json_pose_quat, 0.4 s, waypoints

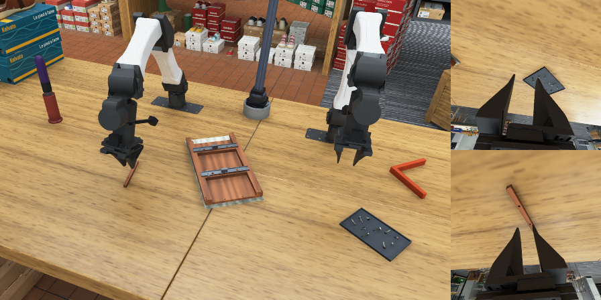R 494 -241 45, 28 -5 -96, -1 100 -5, 24. L 340 339 118, 24 3 -97, -8 100 1, 38. Camera 1211 289 725, -77 -26 -59, -34 94 3
{"right": {"position": [0.494, -0.241, 0.045], "rotation": [0.142, -0.007, 0.990, -0.025], "gripper": 0.024}, "left": {"position": [0.340, 0.339, 0.118], "rotation": [0.119, -0.039, 0.992, 0.010], "gripper": 0.038}}

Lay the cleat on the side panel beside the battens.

{"right": {"position": [0.488, -0.241, 0.034], "rotation": [0.090, -0.108, 0.990, 0.007], "gripper": 0.023}, "left": {"rotation": [0.120, -0.038, 0.992, 0.009]}}
